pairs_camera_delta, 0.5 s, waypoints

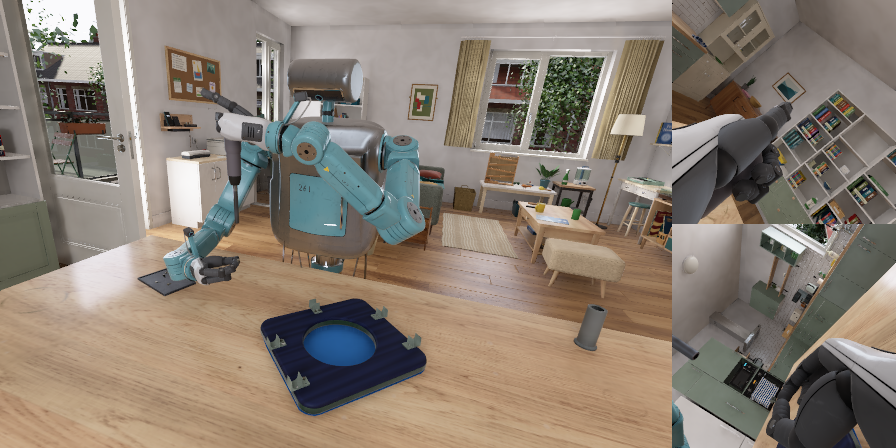R -223 94 769, 98 -18 -2, 4 33 -94, 0, tips 18 40 106, 19 52 108, 7 44 67. L -252 -229 717, -66 -35 67, 74 -15 65, 0, tips 65 -95 80, 22 -33 65, 5 -30 62. Base. Camera 497, 7 -95 -30

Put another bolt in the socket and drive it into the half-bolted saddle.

R: position x=+0 y=+0 z=+0 thumb thumb_x=+0 thumb_y=+2 thumb_z=-1 index index_x=+1 index_y=-3 index_z=-2 middle middle_x=+0 middle_y=+0 middle_z=-1 | L: position x=+6 y=+35 z=+13 rotation rx=-1.0 ry=+6.7 rz=+2.2 thumb thumb_x=-2 thumb_y=-1 thumb_z=+0 index index_x=+0 index_y=-3 index_z=-4 middle middle_x=+0 middle_y=-5 middle_z=-4 | base forward=+0 left=+0 turn_left=+0.0
